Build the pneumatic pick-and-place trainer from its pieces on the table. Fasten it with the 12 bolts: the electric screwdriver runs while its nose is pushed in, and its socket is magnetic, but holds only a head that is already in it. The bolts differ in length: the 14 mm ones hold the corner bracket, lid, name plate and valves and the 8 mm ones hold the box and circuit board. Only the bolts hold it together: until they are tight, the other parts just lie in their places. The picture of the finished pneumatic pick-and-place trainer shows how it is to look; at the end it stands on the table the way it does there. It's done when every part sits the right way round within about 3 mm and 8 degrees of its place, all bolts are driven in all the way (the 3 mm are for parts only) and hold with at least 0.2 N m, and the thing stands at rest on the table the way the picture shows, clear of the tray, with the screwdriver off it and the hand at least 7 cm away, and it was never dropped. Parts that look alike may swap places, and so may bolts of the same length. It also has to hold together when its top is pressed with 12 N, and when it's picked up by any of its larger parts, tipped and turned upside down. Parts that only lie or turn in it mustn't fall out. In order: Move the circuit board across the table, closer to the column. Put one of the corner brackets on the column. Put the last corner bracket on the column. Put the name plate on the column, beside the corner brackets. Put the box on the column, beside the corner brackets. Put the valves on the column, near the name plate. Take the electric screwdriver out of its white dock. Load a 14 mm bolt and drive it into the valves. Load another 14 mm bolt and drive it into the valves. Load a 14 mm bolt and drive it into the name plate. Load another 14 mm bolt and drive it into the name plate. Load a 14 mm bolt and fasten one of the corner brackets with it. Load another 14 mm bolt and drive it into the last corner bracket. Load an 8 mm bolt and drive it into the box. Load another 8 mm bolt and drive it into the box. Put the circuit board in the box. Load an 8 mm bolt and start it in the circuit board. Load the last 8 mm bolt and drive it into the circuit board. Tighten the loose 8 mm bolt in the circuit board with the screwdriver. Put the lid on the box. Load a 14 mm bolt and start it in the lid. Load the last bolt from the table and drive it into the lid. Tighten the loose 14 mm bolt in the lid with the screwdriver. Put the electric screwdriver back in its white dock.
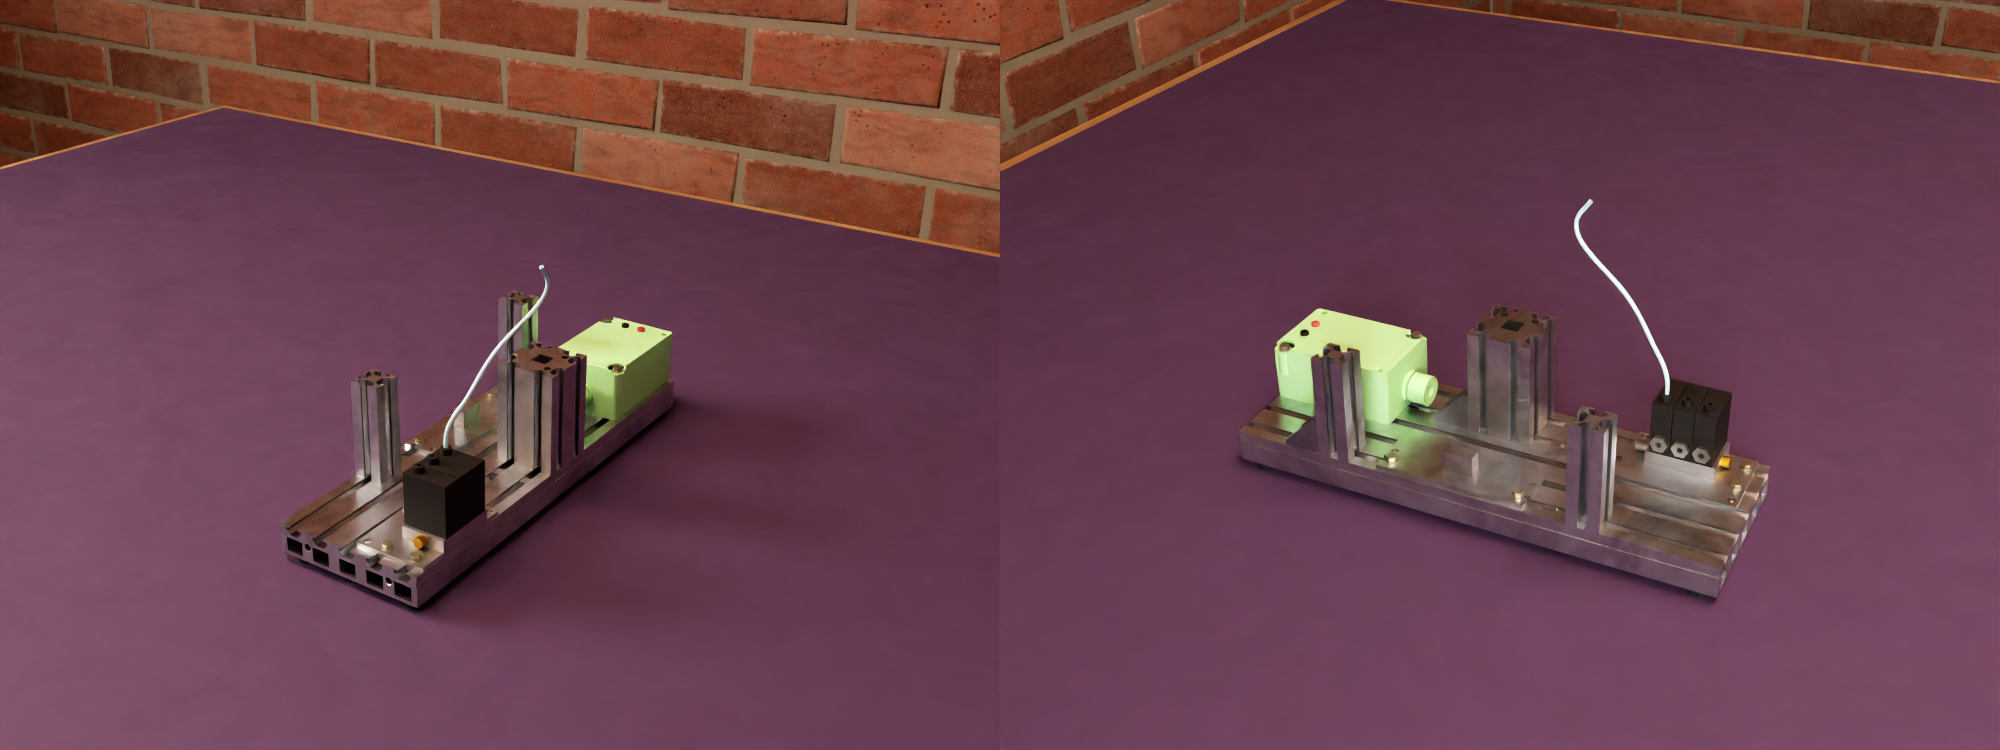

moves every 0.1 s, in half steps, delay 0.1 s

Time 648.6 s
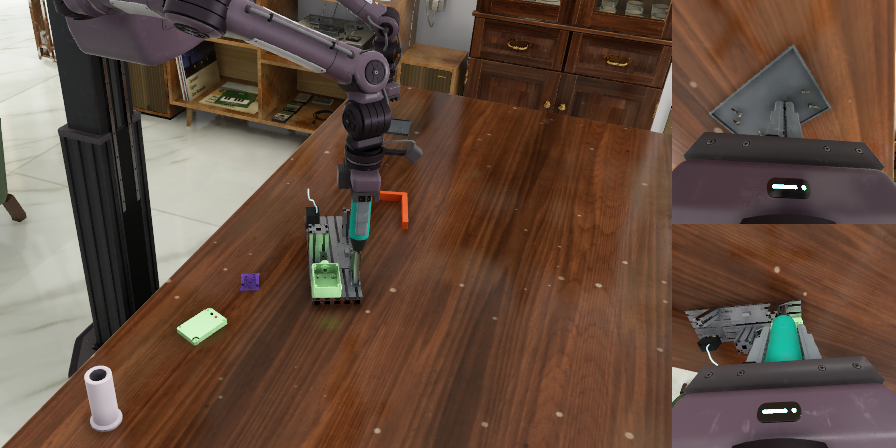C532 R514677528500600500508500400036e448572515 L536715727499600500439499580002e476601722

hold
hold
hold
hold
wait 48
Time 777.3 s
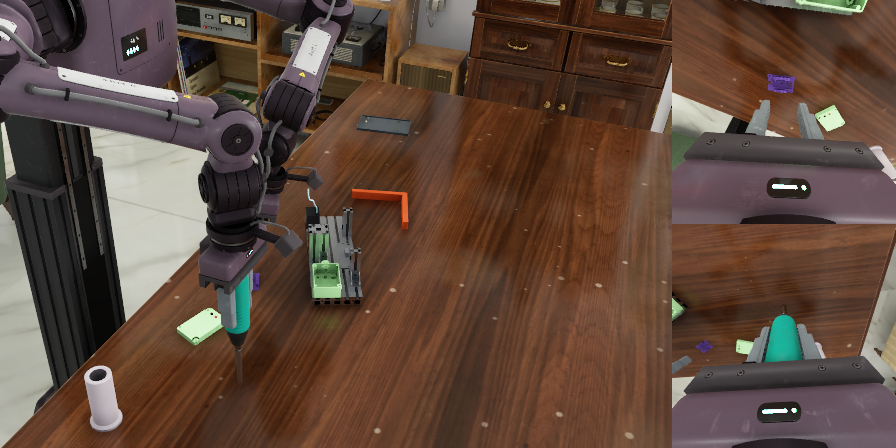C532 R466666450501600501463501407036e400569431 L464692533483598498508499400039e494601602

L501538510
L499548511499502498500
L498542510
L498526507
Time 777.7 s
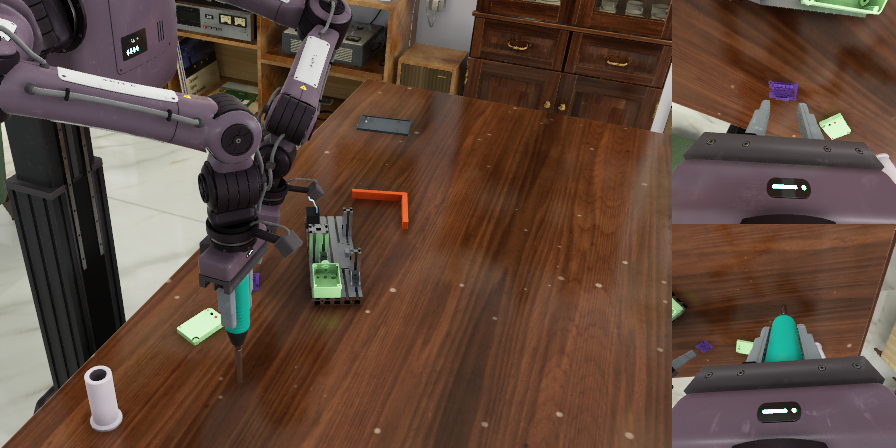C532 R466666450501600501463501407036e400569431 L465700534483599498507499400039e493605602

L498512504
hold
hold
hold
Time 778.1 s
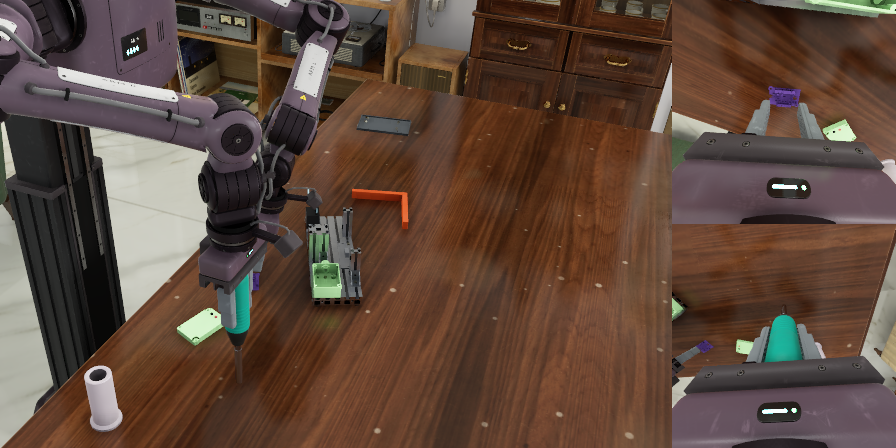C532 R466666450501600501463501407036e400569431 L464704535483599497507499400039e493607602

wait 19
L498502501
L497512503
L494524502
L493532501
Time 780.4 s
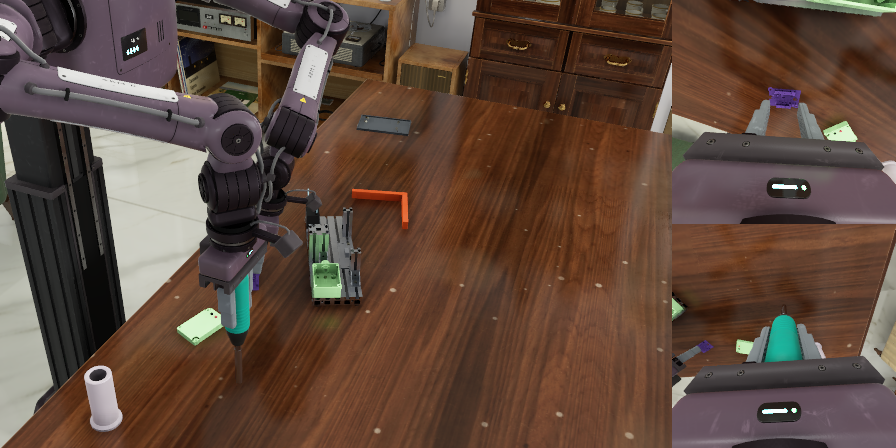C532 R466666450501600501463501407036e400569431 L464706535483599498507499400039e492607602

L493534501
L494530502
L496520501
L496512501
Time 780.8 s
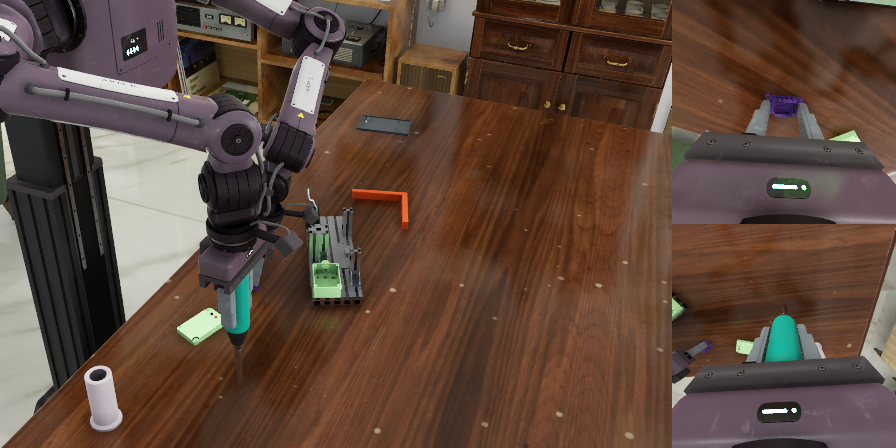C532 R466666450501600501463501407036e400569431 L463713535483599498507499400039e490611601

L496508501
hold
hold
L497502503499500498461
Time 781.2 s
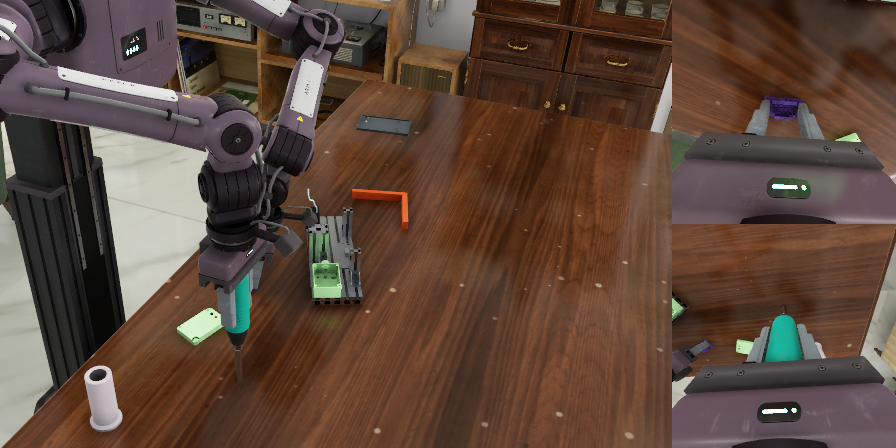C532 R466666450501600501463501407036e400569431 L463714534484599498507499400039e490612600

hold
hold
hold
hold
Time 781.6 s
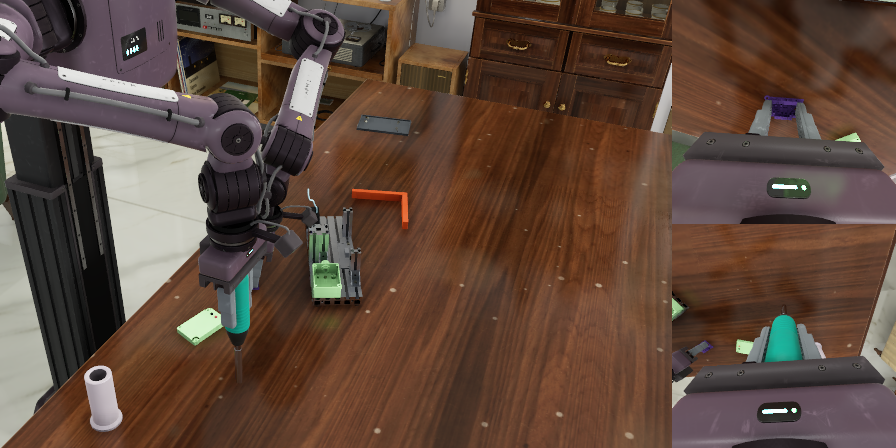C532 R466666450501600501463501407036e400569431 L463714535484599498507499400033e490612600

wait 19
L497494503
L497482503
L504462502
L513446500
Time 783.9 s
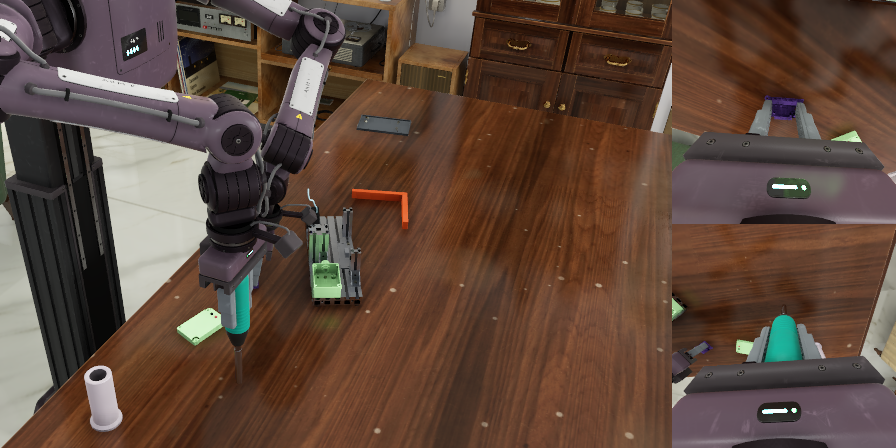C532 R466667450501600501463501407036e400569431 L462713535484599497507498400033e490611601

L536440493
L562442489
L579450485e514458488
L585460482
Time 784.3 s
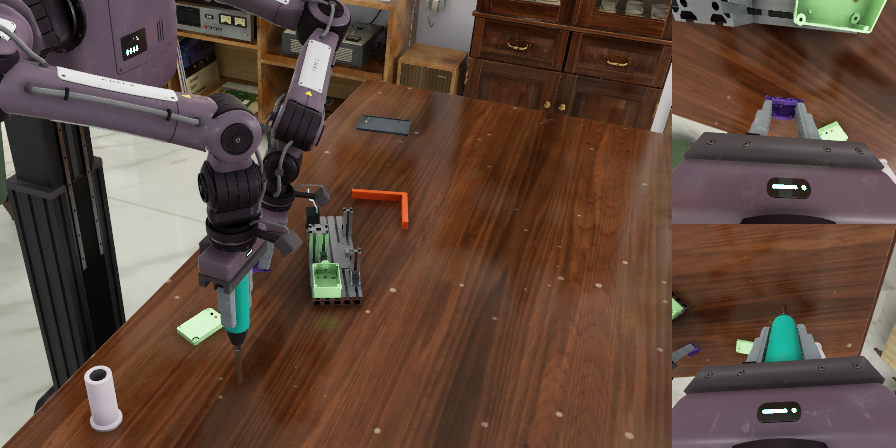C532 R466666450501600501463501407036e400569431 L471700533484599497507498400033e493605602

L585466482502500499500
L582468485e505456469
L573478487
L562494489
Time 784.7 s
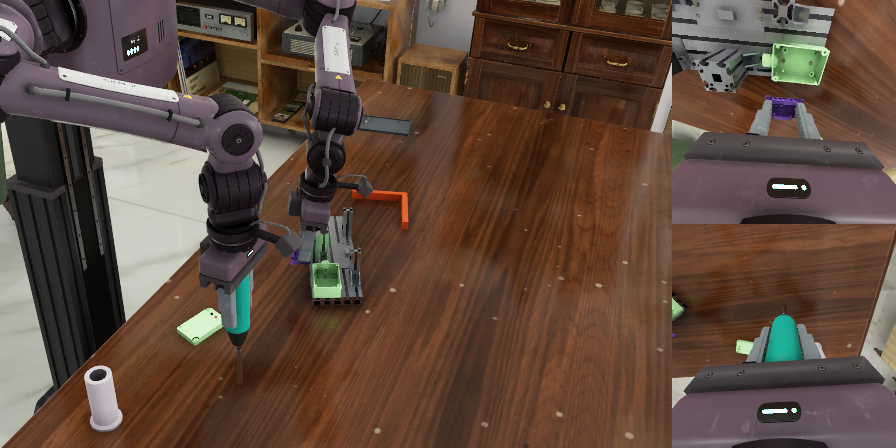C532 R466666450501600501463501407036e400569431 L490693529484599498507499400033e495596598

L540516495
L520532496
L509536498
L503526500
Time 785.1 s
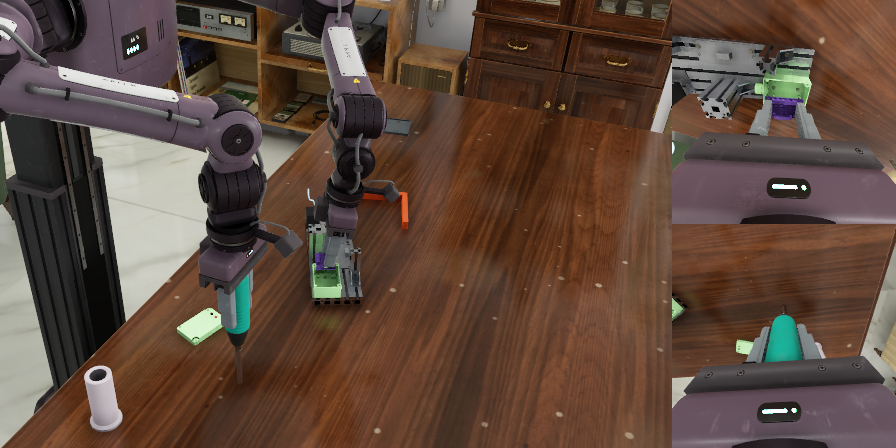C532 R466667450501600501463501407036e400569431 L500695526484599498507499400033e494595592

L500514503
hold
hold
hold
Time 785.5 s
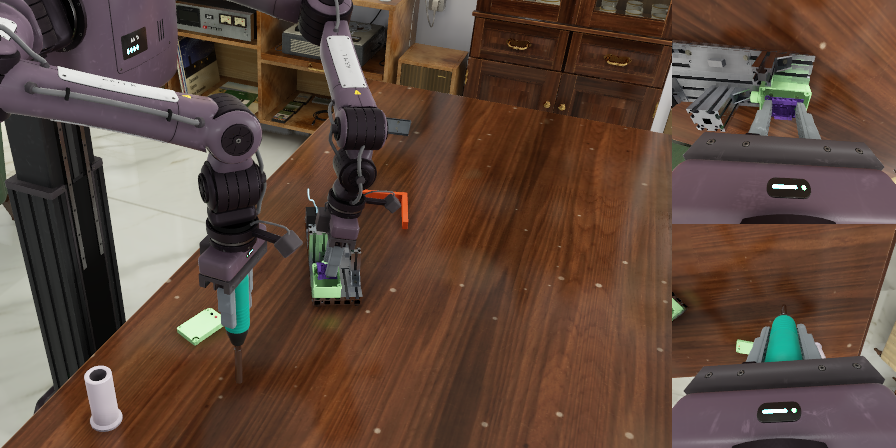C532 R466666450501600501463501407036e400569431 L500699526485599498507499400033e494597591

hold
hold
hold
hold
L497498503
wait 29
L498504501
L498514501500502500500
L498522501
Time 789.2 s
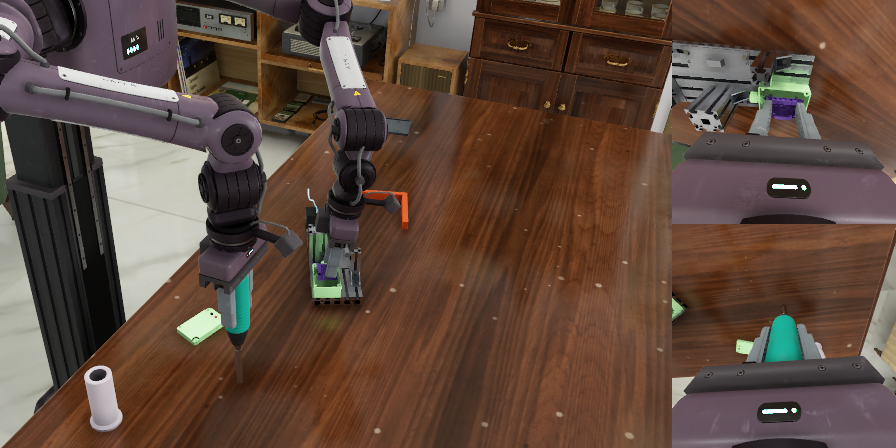C532 R466666450501600501463501407036e400569431 L500700526485599498507499400033e493598591

L498522501499502498500
L497516503
L498508504
L500504503
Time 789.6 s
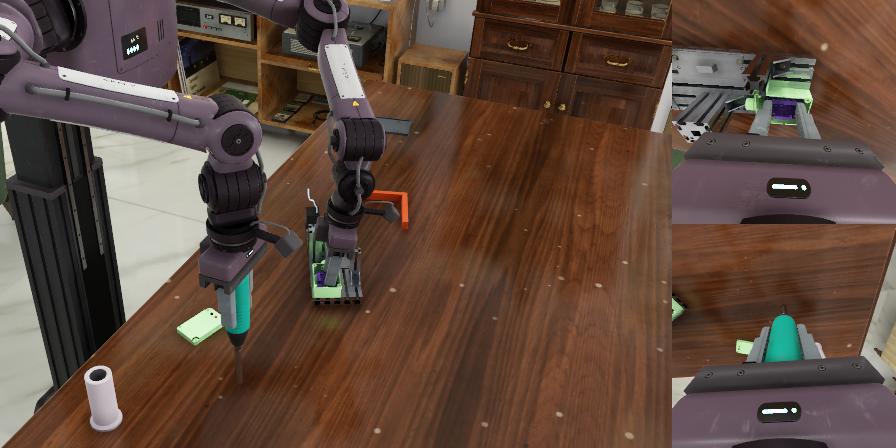C532 R466666450501600501463501407036e400569431 L500705525485599498505499400033e492600589

L498504501
L497504503
L497504503
L500502503
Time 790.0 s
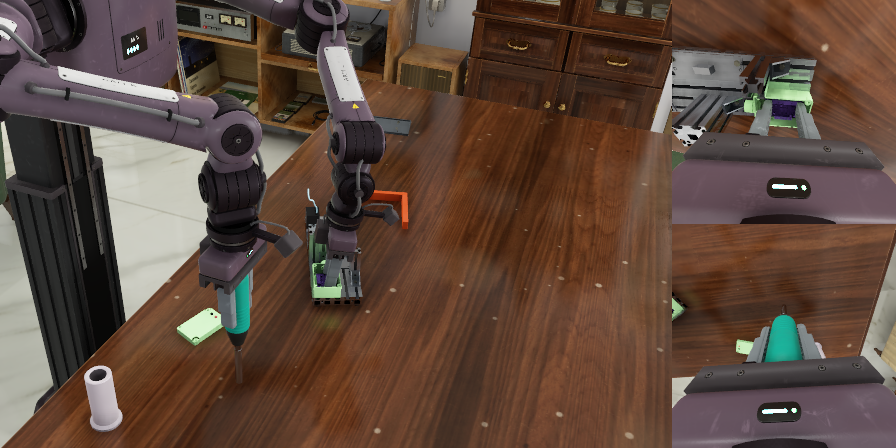C532 R466666450501600501463501407036e400569431 L500706525485599498505499400033e492601589

L500502503
hold
hold
hold
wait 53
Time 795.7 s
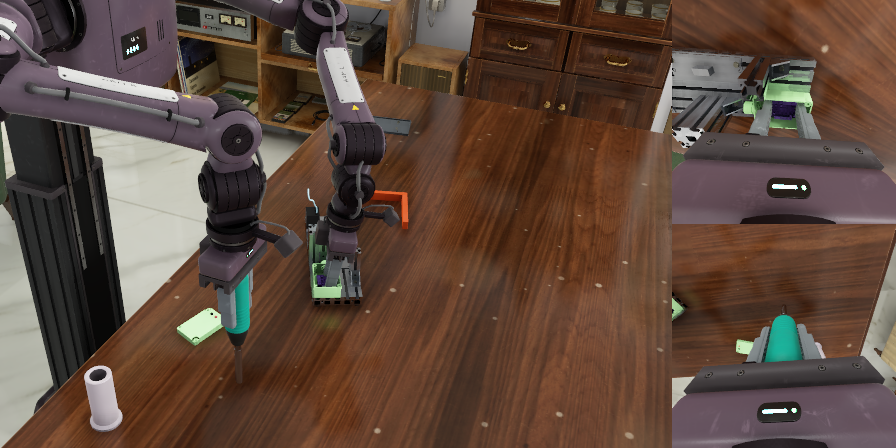C532 R466666450501600501463501407036e400569431 L500706525485599498505499400033e492601588

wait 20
L497498503
hold
L497498503500500500514
L497498503500500500505
hold
hold
hold
hold
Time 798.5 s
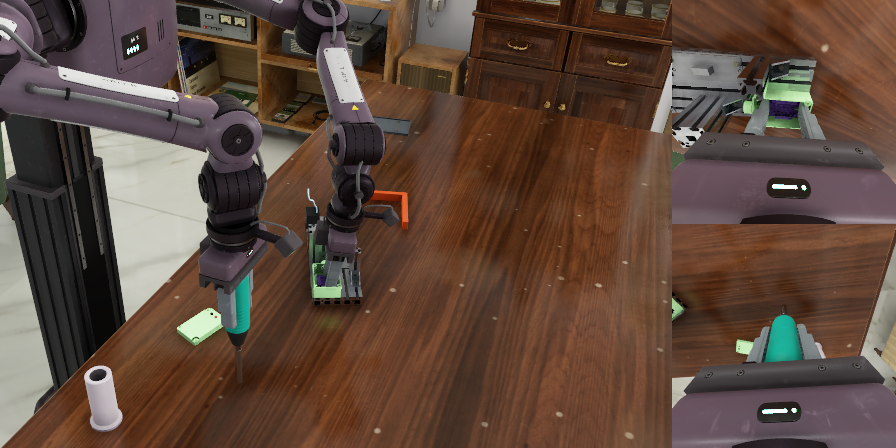C532 R466666450501600501463501407036e400569431 L500706525485599498505499400047e492601588

hold
hold
hold
hold
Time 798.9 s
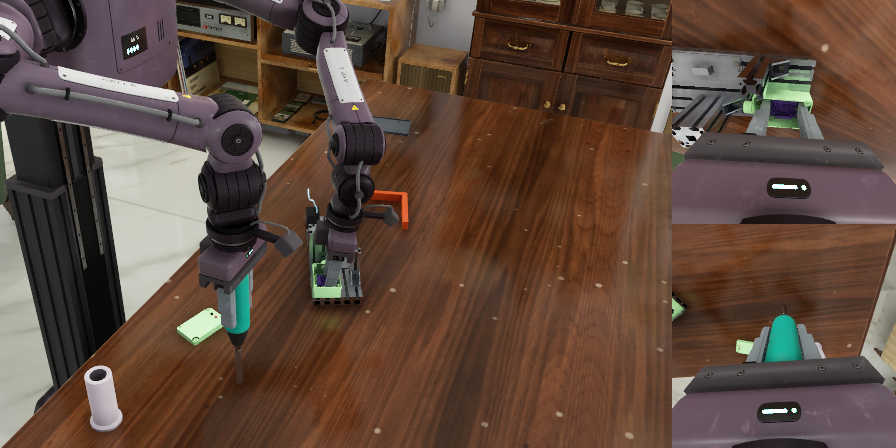C532 R466666450501600501463501407036e400569431 L500706525485599498505499400038e492601588

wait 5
L498490504
L497478505500500500471
L497462505e508476503
L497448505
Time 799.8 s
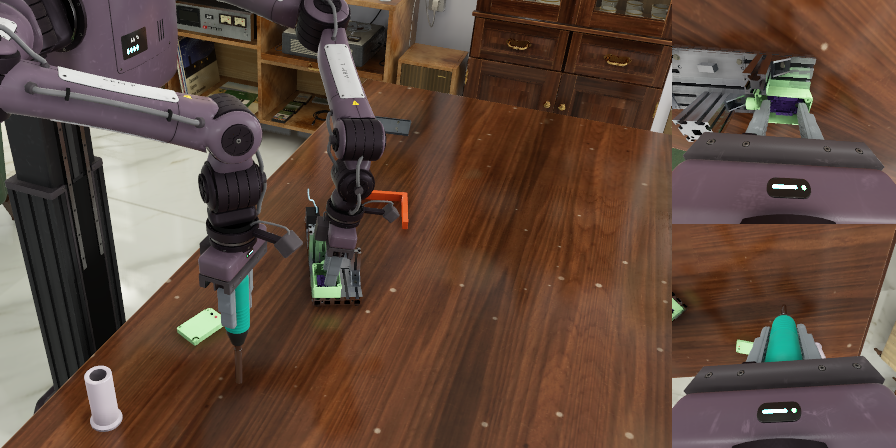C532 R466667450501600501463501407036e400569431 L500703525485599498505499400038e492600589

L503446519500498500500
L508452538502492499500
L515460561502486499500
L522468578503482497500
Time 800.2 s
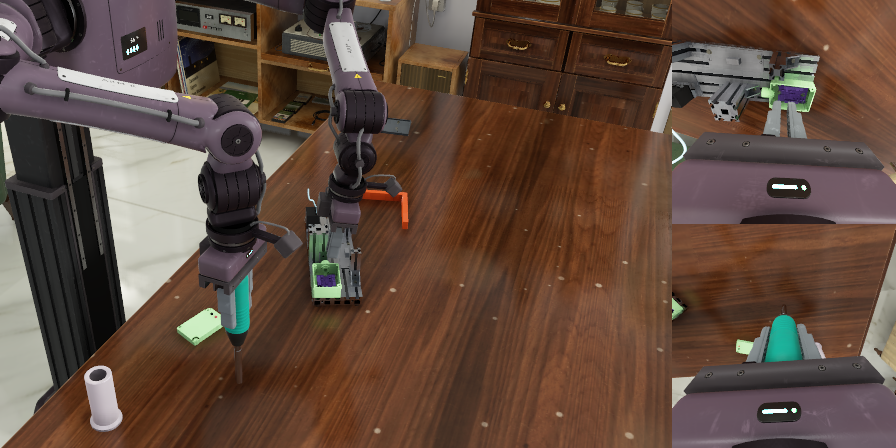C532 R466667450501600501463501407036e400569431 L501692531486599498510500400008e495593596

L526474591504480499500
L525480597504478499500
L525484597503478497500
L525486600503478497500
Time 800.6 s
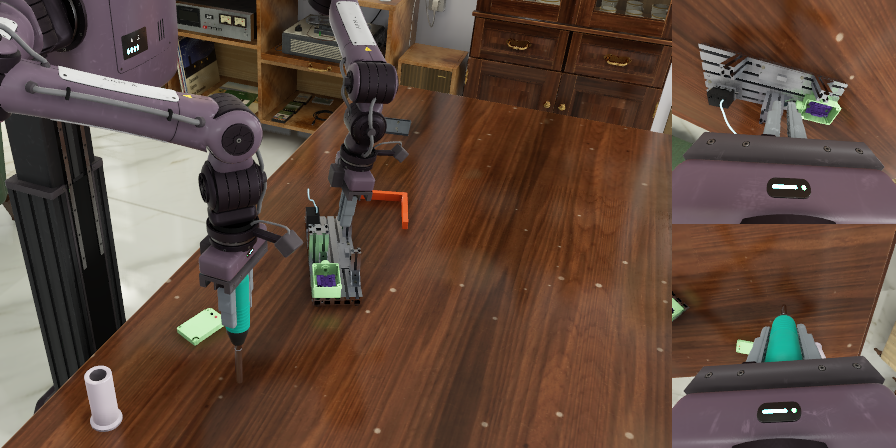C532 R466666450501600501463501407036e400569431 L508687551488599499526502403008e497590614

L526490601503478497500e486484575
L526494601503478497500
L525498600503478497500
L525500600502478496500
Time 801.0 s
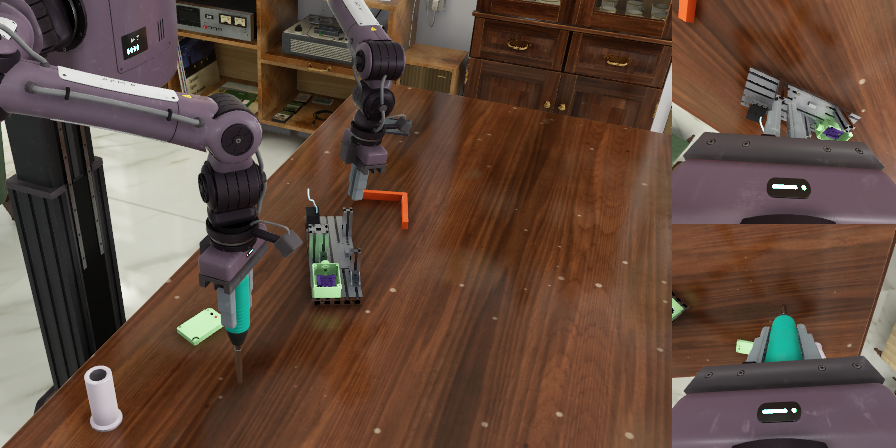C532 R466666450501600501463501407036e400569431 L514685573491600499542503409008e493587633

L524500598502478496500
L525498597503476497500
L526498598503476497500
L526500598502478496500
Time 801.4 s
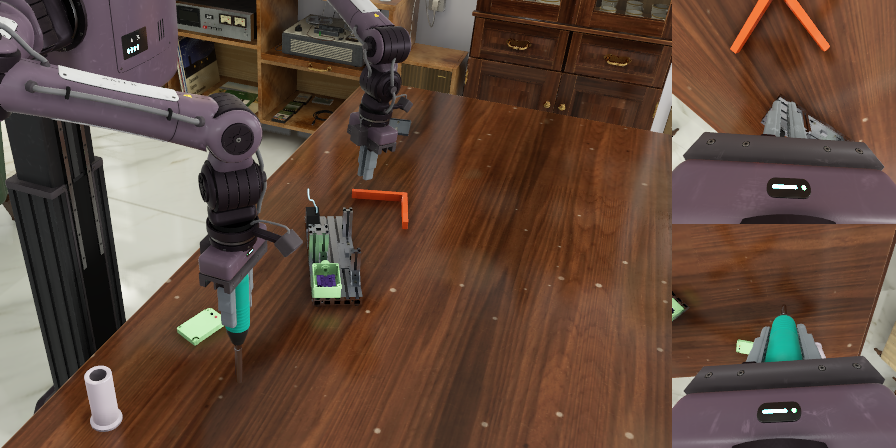C532 R466666450501600501463501407036e400569431 L520686594493600499557503418008e486586648

L528500597502478496500e473490536
Re506502500 L531498597503478497500
L530498596502478496500
L525500597502478496500
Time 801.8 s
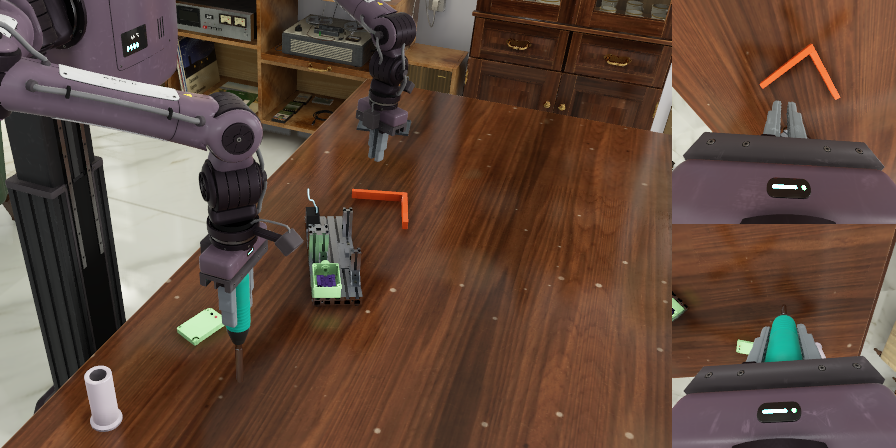C532 R466666451501600501463501407036e400569431 L527686616496600500571503429008e479584657

L525504597500476497500
L525512594500476497500
L527518593502478496500
L530526593502480496500
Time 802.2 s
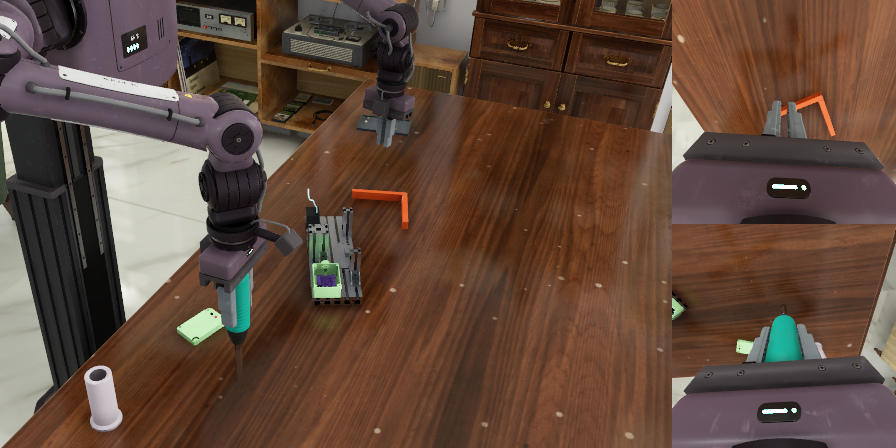C532 R466666451501600501463501407036e400569431 L533688637498600499582501443008e474584663

L527534590502480496500
L526542586502480496500
L521540574500482497500e523518475
L514532562500484497500
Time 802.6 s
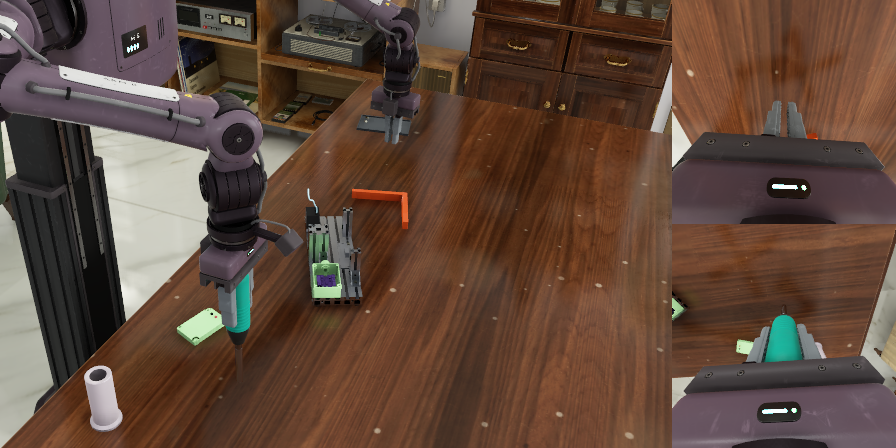C532 R466666451501600501463501407036e400569431 L540696657500600500590500456008e475588661

L511518543502488496500
L503510529502494499500
L500504513
L498500504502498499500
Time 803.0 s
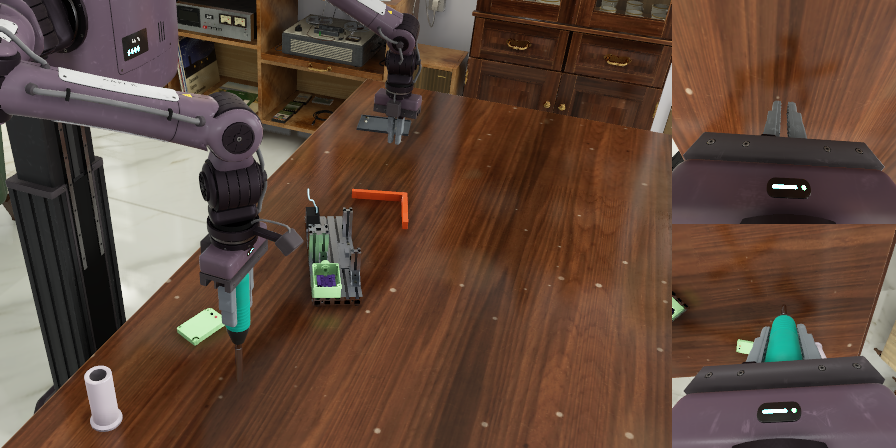C532 R466666451501600501463501407036e400570431 L542701666501600500593499463008e478591658

hold
hold
hold
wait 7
B499502500
